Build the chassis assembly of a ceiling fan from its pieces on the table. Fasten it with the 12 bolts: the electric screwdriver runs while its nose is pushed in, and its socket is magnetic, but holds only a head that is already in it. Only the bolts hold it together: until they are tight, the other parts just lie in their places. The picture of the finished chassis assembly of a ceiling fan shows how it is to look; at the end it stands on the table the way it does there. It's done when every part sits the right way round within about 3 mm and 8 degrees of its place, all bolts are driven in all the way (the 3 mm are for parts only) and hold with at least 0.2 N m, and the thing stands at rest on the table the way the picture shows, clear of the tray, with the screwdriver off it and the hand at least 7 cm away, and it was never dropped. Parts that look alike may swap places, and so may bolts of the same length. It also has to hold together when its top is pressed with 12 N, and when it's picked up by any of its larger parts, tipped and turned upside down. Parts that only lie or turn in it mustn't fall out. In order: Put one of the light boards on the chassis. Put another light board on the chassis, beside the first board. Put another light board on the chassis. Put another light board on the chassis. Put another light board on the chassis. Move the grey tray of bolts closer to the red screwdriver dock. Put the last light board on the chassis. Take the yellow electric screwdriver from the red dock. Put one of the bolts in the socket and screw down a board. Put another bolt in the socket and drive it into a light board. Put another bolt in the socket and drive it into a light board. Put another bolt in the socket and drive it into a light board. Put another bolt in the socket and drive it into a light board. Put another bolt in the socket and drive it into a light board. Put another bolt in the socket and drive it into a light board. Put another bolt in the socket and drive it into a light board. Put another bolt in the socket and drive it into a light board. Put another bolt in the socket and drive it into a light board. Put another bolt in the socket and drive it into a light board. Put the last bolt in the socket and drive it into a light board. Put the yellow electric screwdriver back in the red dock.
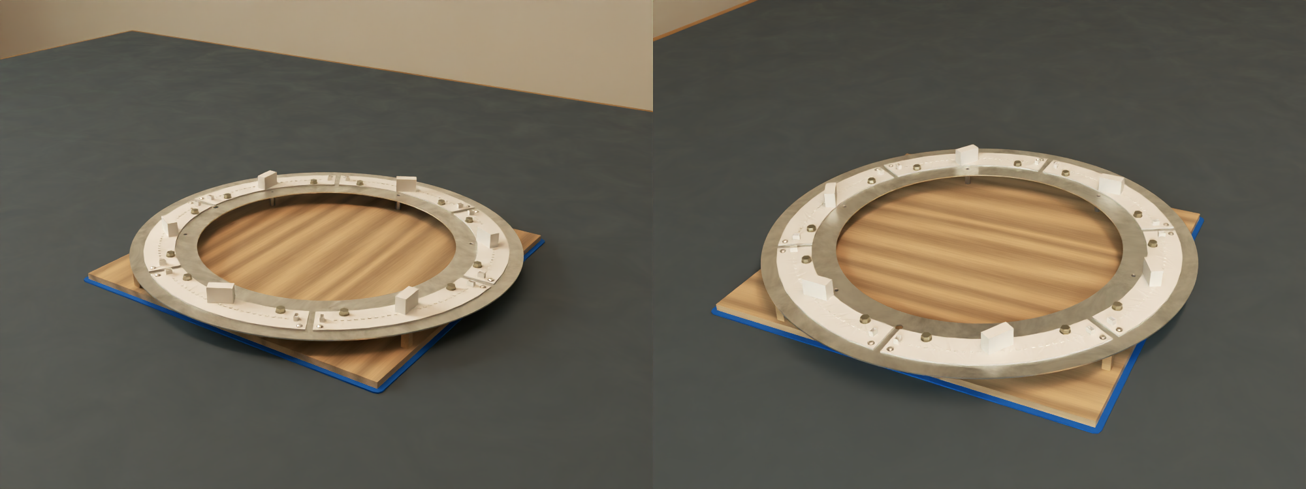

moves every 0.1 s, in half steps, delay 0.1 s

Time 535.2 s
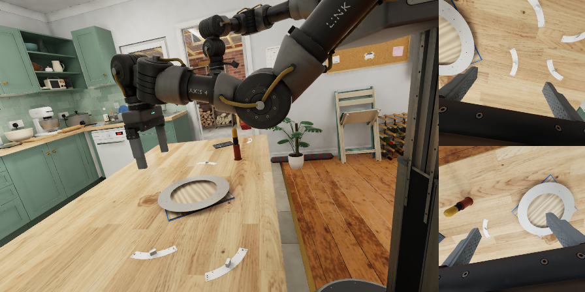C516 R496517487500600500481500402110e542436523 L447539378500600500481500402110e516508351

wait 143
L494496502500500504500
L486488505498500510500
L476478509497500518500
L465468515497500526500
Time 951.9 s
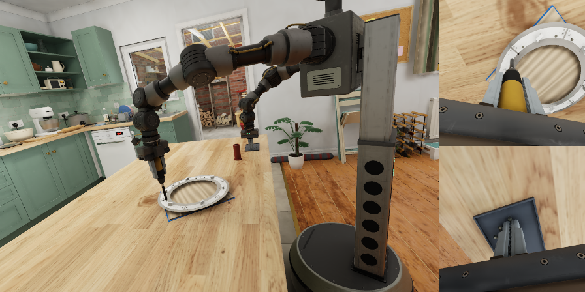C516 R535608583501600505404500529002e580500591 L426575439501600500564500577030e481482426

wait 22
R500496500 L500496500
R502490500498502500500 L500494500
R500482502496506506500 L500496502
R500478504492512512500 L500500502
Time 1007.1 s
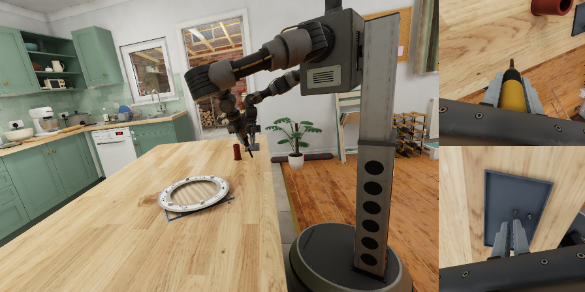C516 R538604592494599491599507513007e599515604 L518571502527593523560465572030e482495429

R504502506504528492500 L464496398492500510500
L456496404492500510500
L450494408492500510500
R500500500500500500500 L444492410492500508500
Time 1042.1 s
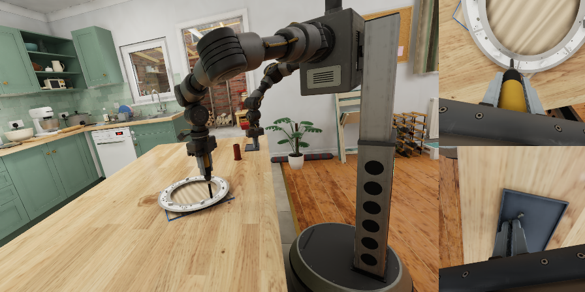C516 R543608586499600505403500476005e585494598 L473576432501600500564500577030e499483385

hold
R500500502500500500495
hold
hold
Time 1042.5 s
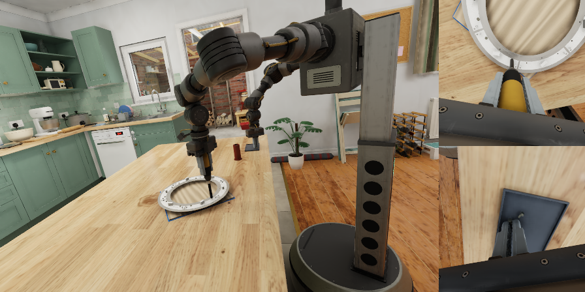C516 R543608586499600505403500476004e585494598 L473576432501600500564500577030e499483385

hold
hold
hold
hold
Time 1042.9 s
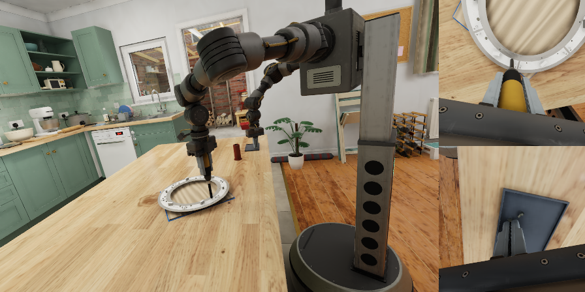C516 R543608586499600505403500476002e585494598 L473576432501600500564500577030e499483385

hold
hold
hold
hold
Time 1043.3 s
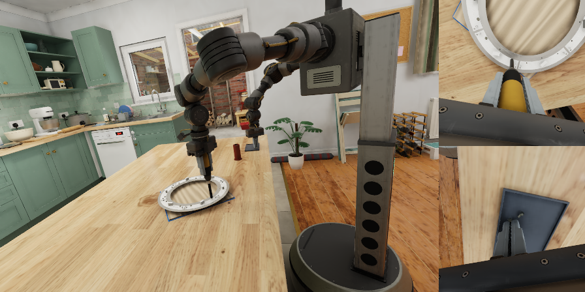C516 R543608586499600505403500476002e585494598 L473576432501600500564500577030e499483385

hold
hold
R500496500 L500500500
R500490500 L500504502
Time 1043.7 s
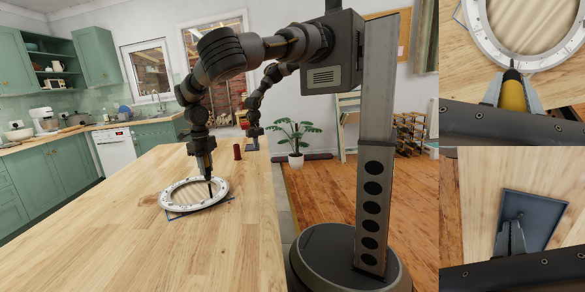C516 R543608586499600505403500476002e585494598 L473576432501600500564500576030e499483385

R498486500498508504500 L502506502
R494482500492518510500 L500508502
R490482500483532515500 L500510502
R486486497475546519500 L500508502
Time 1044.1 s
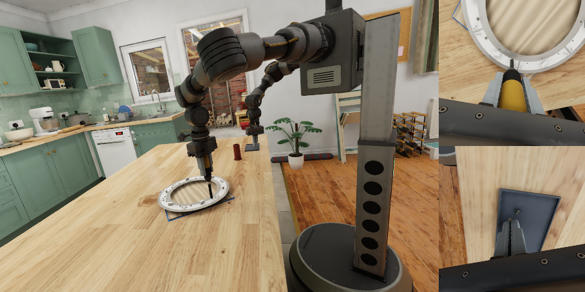C516 R542604586494600502401495486002e587493601 L473577432500600499564500577030e499483385

R484490495467556521500
R482492493461558520500 L500506500
R480490495457560520500
R480490495455560516500
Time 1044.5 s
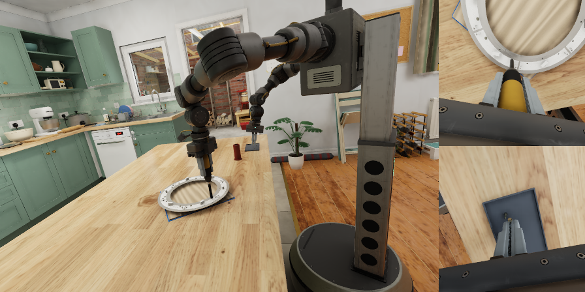C516 R539602585476596483406482530002e599497613 L473577432500600500564500577030e499483385

R480492497453556512500
R482492497454552510500
R486490495460542508500
R490494496470528505500 L498508500
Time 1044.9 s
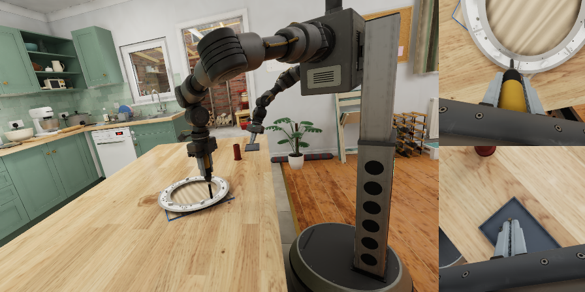C516 R535600584456582464431494572002e617508621 L473577432500600499564500577030e499483385

R494496498482514501500
R496498500494506500500
R498500500 L500508500
R500502498500500500500
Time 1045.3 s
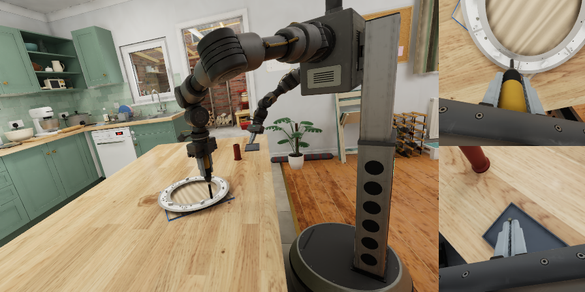C516 R534599584453579461436500577002e619510621 L473577432501600500564500577030e499483385

hold
L500508502
hold
L500506502
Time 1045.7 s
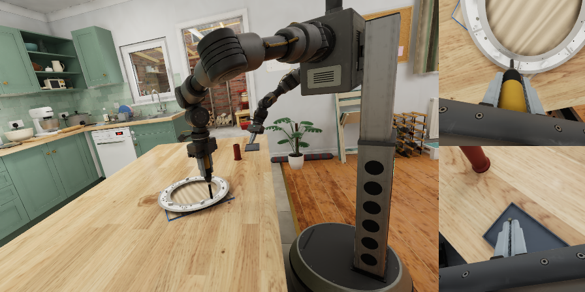C516 R534599584453579461436500577002e619511621 L473577432500600499564500577030e499484385

hold
L500506502
hold
hold
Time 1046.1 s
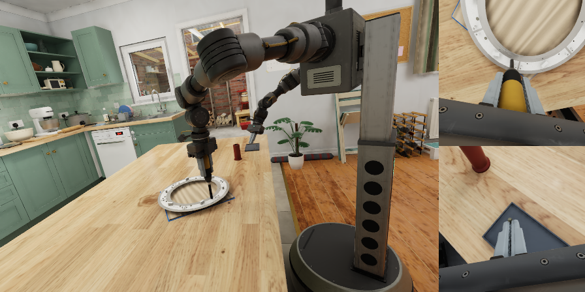C516 R534599584453579461436500577002e619511621 L473577432500600499564500577030e499484385

hold
L500508502
hold
hold
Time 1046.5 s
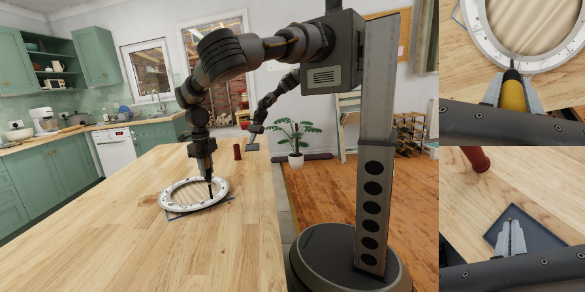C516 R534599584453579461436500577002e619511621 L473578432500600499564501577030e499484385

hold
hold
hold
L500508502
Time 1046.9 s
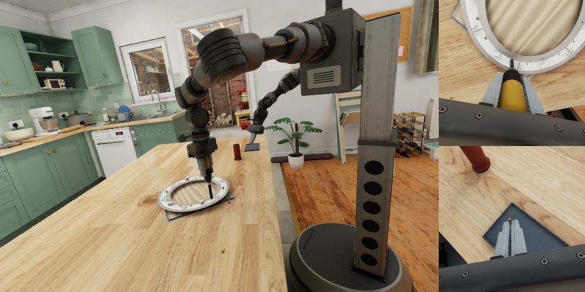C516 R534599584453579461436500577002e619511621 L473578432500600499564500577030e499484385

hold
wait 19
L500504502
L500498502
L500486504
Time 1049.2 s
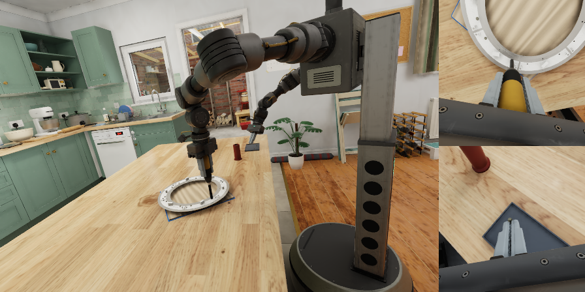C516 R534599584453579461436500577002e619511621 L473577432500600499564501577030e499483385

L502474506
L511464522504500498500
L528464541504500496500e490488512
L541476566506500492500
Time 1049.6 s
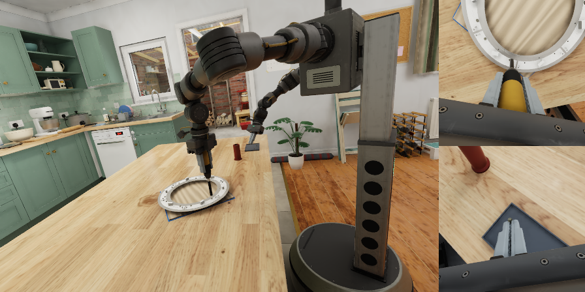C516 R534599584453579461436500577002e619511621 L473573435501600501564499577030e499482385

L547492584506500490500
L550500590508500490500
L552498590508500490500
L554496588508500488500
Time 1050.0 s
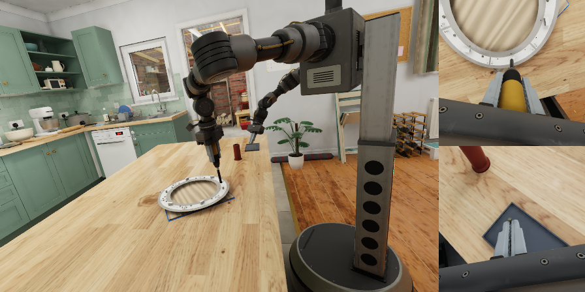C516 R534599584453579461436500577002e619510621 L484570454507600507564490576030e493484395

L554496592508500490500e469510561
L552496596508500490500
L550496598508500490500
L548496600508500490500
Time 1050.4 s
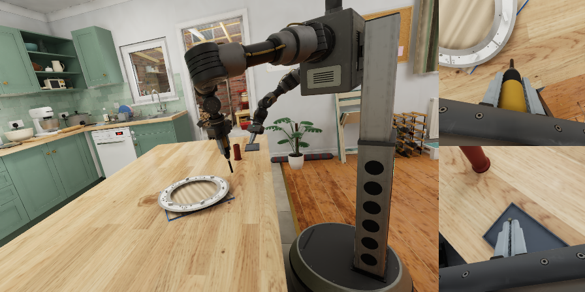C516 R534599584453579461436500577002e619511621 L496570474515598512563481576030e486487409

L548496598508500490500
L546496596508500490500e483512577
L546496596510500490500
L544496596508500490500
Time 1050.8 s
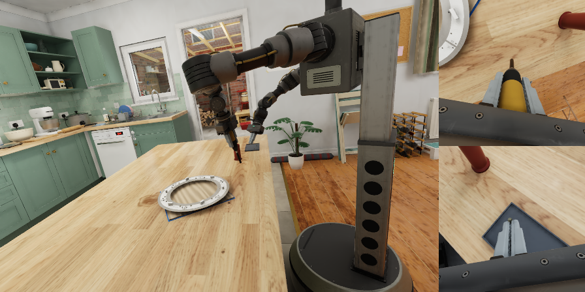C516 R534599584453579461436500577002e619510621 L505569493521596518561473574030e483490423

L540494596508500490500
L540494598508500490500
L542496600508500490500
L540496602508500490500e505514584
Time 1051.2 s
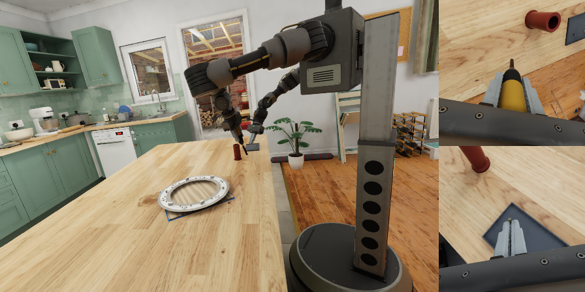C516 R534599584453579461436500577002e619510621 L514569514528593523559464572030e482494440

L534496597508500492500
L524494601510500492500
L512494605510500490500
L500492602508500490500
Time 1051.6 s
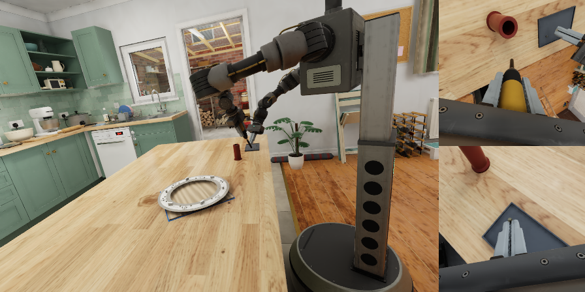C516 R534599584453579461436500577002e619510621 L521568537534589529556456570030e483497458

L494492602508500492500
L488494598508500492500
L486500590508498492500
L489508570506498494500
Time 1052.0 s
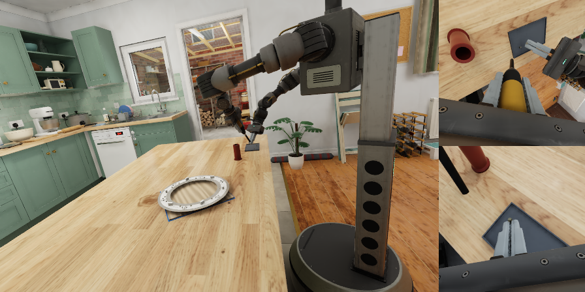C516 R534599584453579461436500577002e619510621 L520567559541585534553448567030e488498475

L496518550504500496500
L501520530
L503516514502500500500
L502508506
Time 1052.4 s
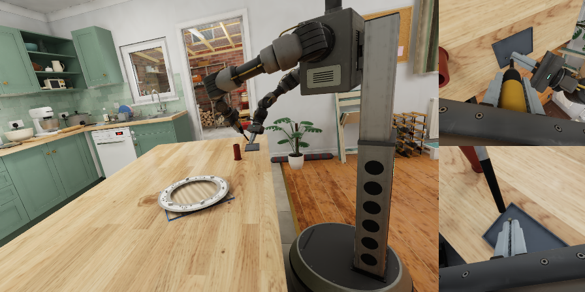C516 R534599584453579461436500577002e619510621 L519571571544582536551444565030e494499486

L500502500
L500500498
hold
hold
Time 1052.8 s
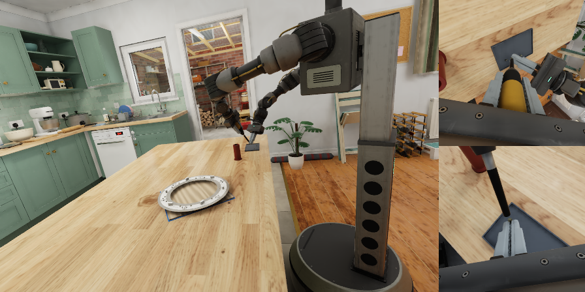C516 R534599584453579461436500577002e619510621 L520572572544582537551444565030e494500486

hold
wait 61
L502500502
L504504502
L504508504
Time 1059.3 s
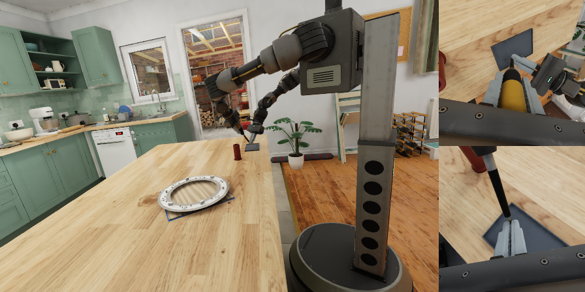C516 R534599584453579461436500577002e619510621 L520572572544582537551444565030e494500487

L504510504
L504508504
R500498500 L502504502
R500498500 L502502502
